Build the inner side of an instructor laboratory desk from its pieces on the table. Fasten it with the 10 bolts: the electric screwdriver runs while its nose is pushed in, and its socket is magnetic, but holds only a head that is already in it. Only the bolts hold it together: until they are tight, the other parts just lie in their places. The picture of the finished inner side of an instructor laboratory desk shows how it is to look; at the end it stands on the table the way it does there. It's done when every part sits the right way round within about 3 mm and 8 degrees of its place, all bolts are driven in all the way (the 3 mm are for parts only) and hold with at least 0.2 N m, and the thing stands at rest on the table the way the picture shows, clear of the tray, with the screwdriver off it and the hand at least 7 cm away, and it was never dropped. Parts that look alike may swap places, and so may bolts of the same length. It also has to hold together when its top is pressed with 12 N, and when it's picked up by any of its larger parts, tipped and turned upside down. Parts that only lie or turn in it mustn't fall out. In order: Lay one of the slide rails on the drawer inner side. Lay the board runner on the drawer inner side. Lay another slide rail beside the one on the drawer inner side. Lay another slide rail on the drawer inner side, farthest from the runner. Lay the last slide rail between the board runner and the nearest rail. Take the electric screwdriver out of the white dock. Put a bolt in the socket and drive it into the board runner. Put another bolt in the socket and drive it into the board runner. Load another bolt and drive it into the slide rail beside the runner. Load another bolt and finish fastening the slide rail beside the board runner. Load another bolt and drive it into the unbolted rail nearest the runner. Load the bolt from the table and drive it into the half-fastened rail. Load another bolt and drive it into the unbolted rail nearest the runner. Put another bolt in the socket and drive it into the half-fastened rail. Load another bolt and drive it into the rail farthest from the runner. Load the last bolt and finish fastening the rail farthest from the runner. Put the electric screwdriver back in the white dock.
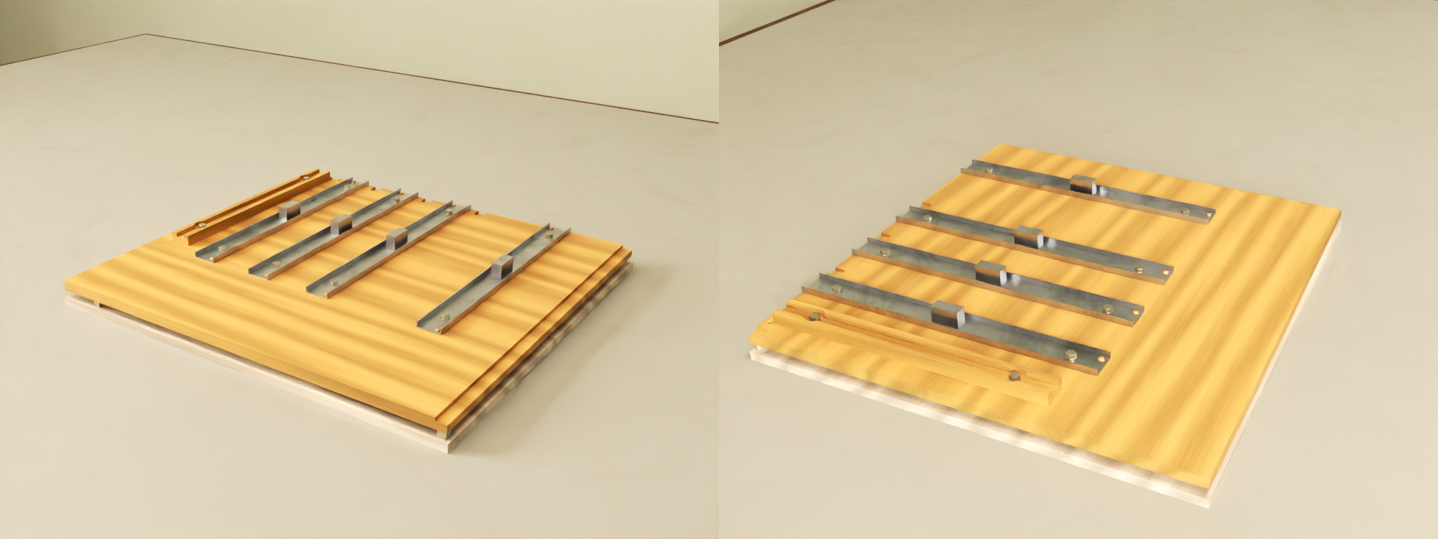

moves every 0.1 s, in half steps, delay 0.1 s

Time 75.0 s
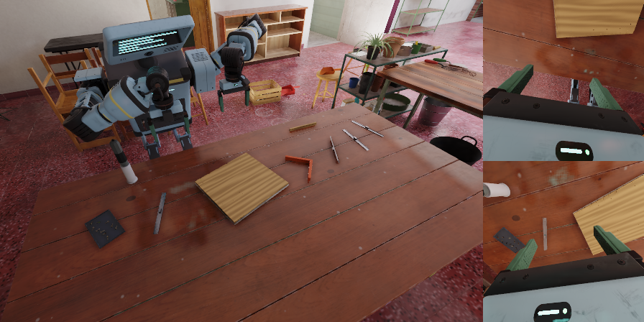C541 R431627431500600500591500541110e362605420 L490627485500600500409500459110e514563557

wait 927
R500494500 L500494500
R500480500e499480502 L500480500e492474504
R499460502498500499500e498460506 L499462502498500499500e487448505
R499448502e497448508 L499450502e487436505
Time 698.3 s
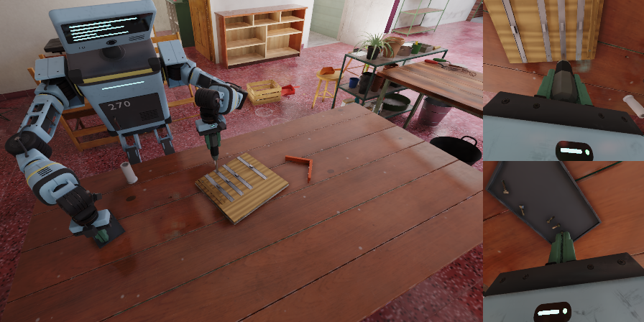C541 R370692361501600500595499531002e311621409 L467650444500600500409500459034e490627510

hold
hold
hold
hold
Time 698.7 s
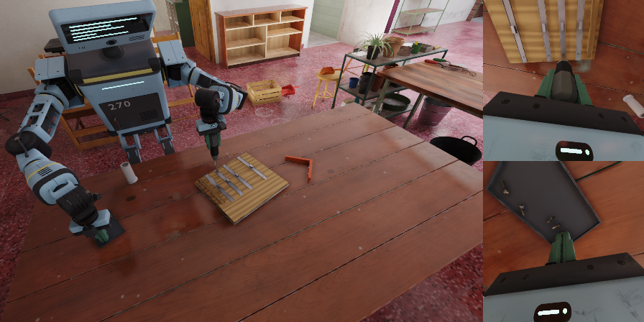C541 R370692361501600500595499531002e311621409 L467650444500600500409500459034e490627510

hold
hold
hold
hold
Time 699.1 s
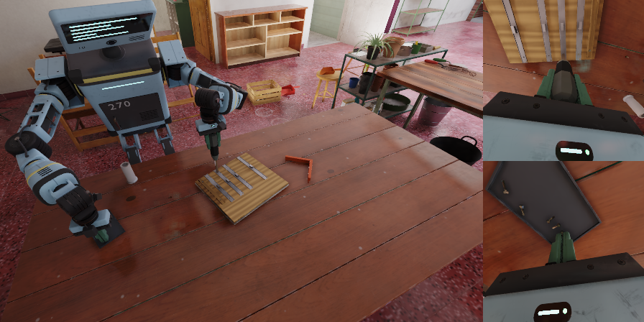C541 R370692361501600500595499531002e311621409 L467650444500600500409500459034e490627510

hold
hold
hold
hold
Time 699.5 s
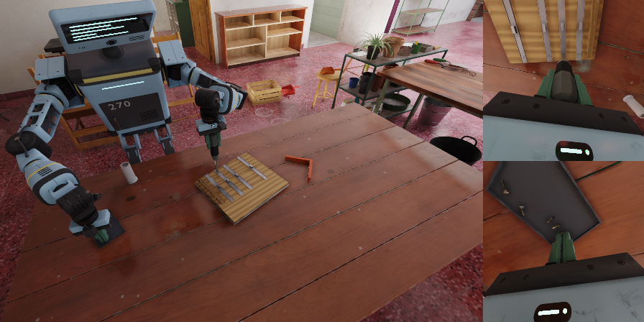C541 R370692361501600500595499531002e311621409 L467650444500600500409500459034e490627510

hold
hold
hold
hold
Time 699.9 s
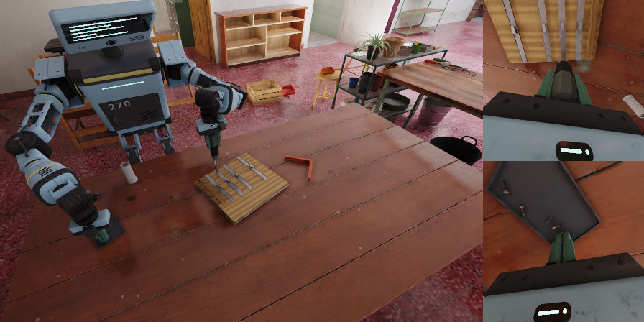C541 R370692361501600500595499531002e311621409 L467650444500600500409500459034e490627510

hold
hold
hold
hold
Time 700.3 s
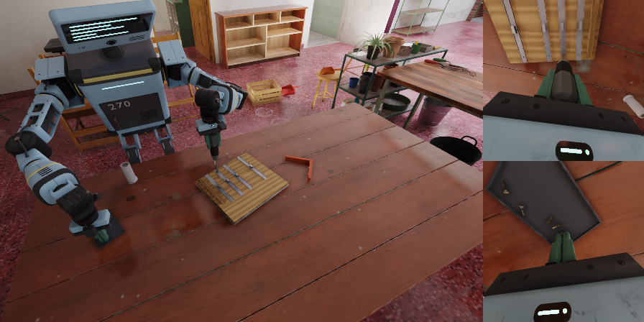C541 R370692361501600500595499531002e311621409 L467650444500600500409500459034e490627510

hold
hold
hold
hold
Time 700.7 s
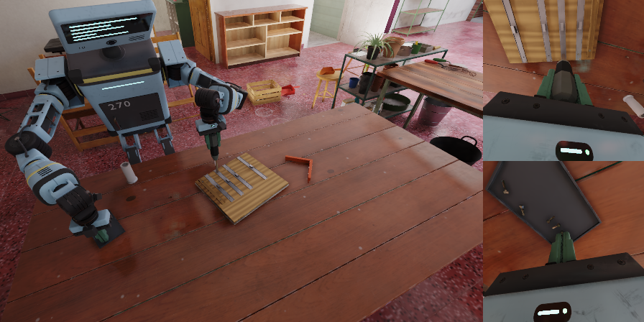C541 R370692361501600500595499531002e311621409 L467650444500600500409500459034e490627510

hold
hold
hold
hold
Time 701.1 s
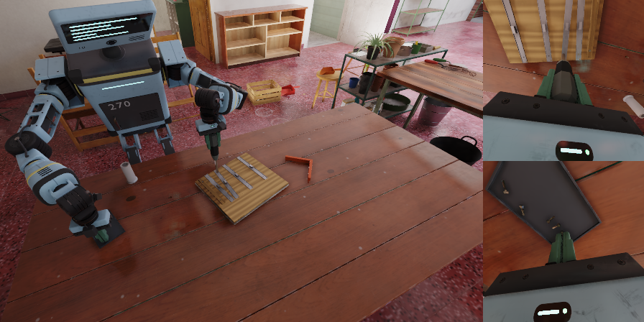C541 R370692361501600500595499531002e311621409 L467650444500600500409500459033e490627510

hold
hold
hold
hold
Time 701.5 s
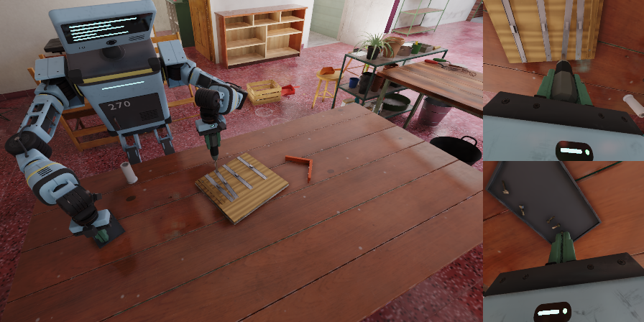C541 R370692361501600500595499531002e311621409 L467650444500600500409500459034e490627510

hold
hold
hold
hold
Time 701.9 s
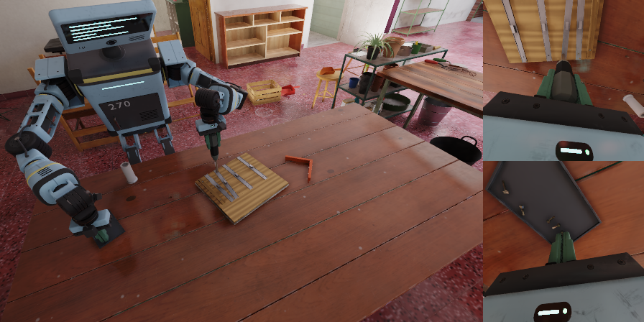C541 R370692361501600500595499531002e311621409 L467650444500600500409500459034e490627510

hold
hold
hold
hold
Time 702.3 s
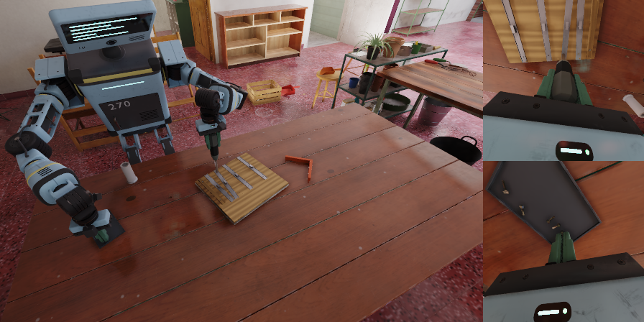C541 R370692361501600500595499531002e311621409 L467650444500600500409500459034e490627510

hold
hold
hold
hold
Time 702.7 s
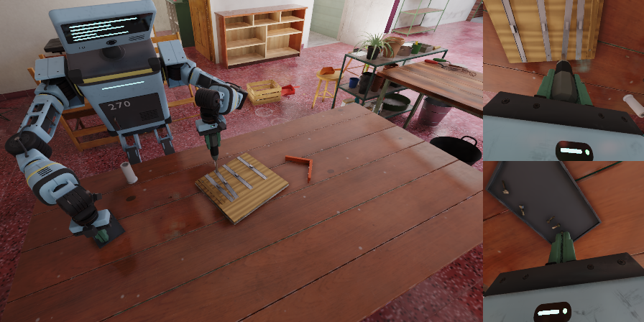C541 R370692361501600500595499531002e311621409 L467650444500600500409500459033e490627510

hold
hold
hold
hold
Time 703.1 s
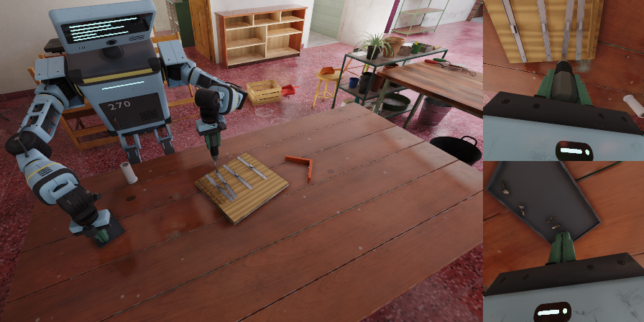C541 R370692361501600500595499531002e311621409 L467650444500600500409500459034e490627510

hold
hold
hold
hold
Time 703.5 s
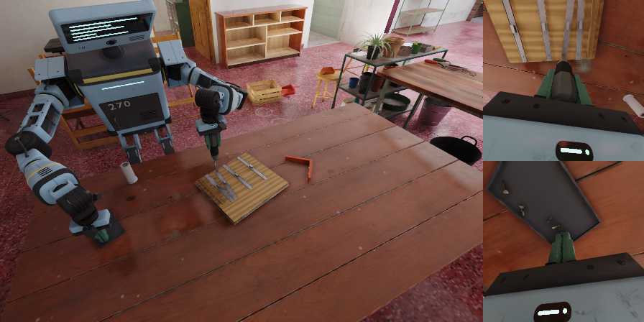C541 R370692361501600500595499531002e311621409 L467650444500600500409500459034e490627510

hold
hold
hold
hold
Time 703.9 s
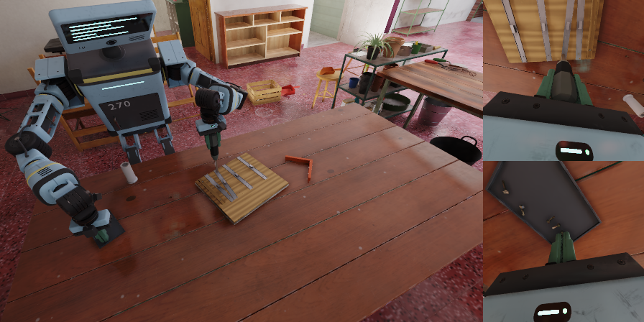C541 R370692361501600500595499531002e311621409 L467650444500600500409500459034e490627510

hold
hold
hold
hold
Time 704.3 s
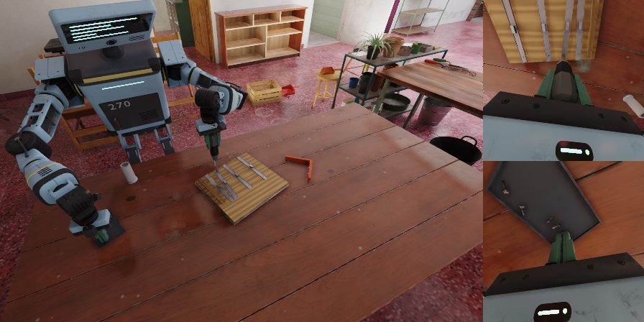C541 R370692361501600500595499531002e311621409 L467650444500600500409500459034e490627510

hold
hold
hold
hold
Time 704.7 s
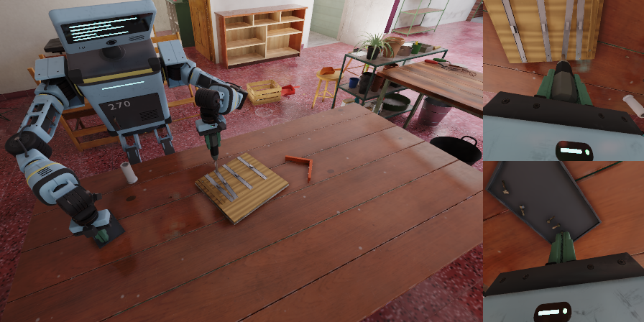C541 R370692361501600500595499531002e311621409 L467650444500600500409500459034e490627510

hold
hold
hold
hold
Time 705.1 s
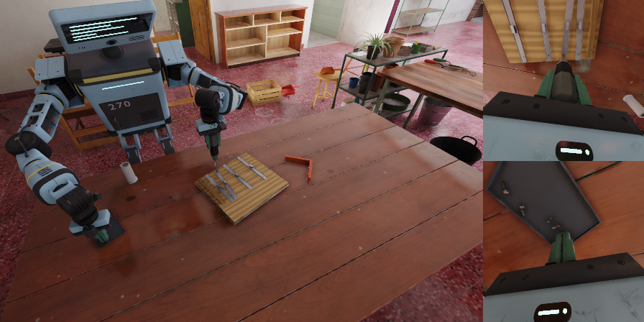C541 R370692361501600500595499531002e311621409 L467650444500600500409500459034e490627510

hold
hold
hold
hold
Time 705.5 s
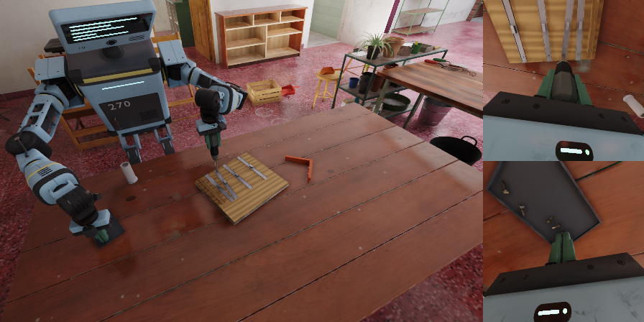C541 R370692361501600500595499531002e311621409 L467650444500600500409500459034e490627510

hold
hold
hold
hold
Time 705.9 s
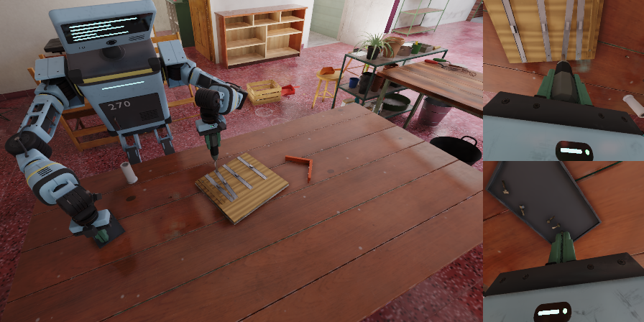C541 R370692361501600500595499531002e311621409 L467650444500600500409500459034e490627510

hold
hold
hold
hold
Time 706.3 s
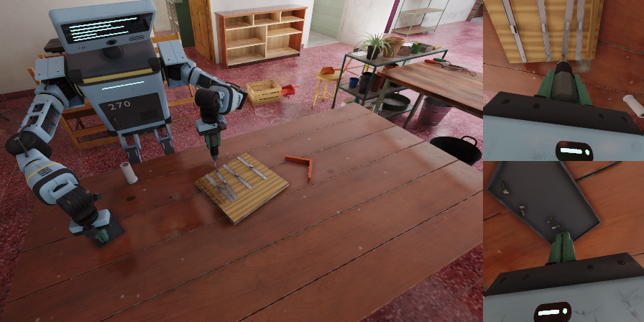C541 R370692361501600500595499531002e311621409 L467650444500600500409500459033e490627510

L501504498
L501498498
L500490500
L500476500
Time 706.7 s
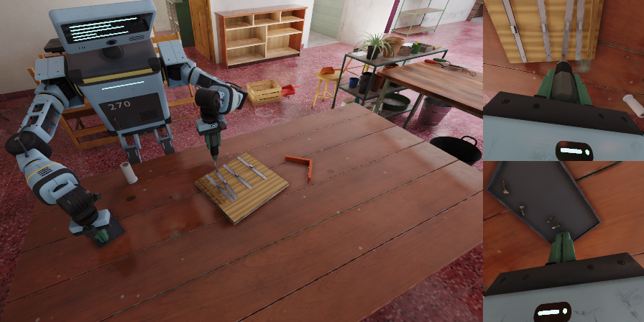C541 R370692361501600500595499531002e311621409 L467650444500600500409500459034e490626510

L500462500
L501450498
L498448499
L500456500
